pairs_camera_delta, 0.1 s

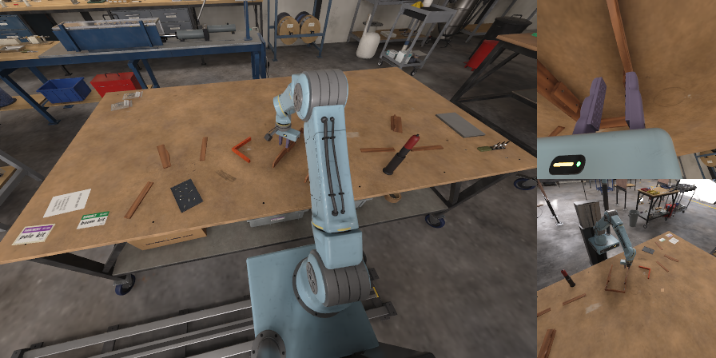R 63 -173 853, -1 61 79, -84 -43 33, 26. Base. Camera 675, 0 -61 -79

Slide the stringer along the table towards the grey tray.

position x=+2 y=+0 z=+16
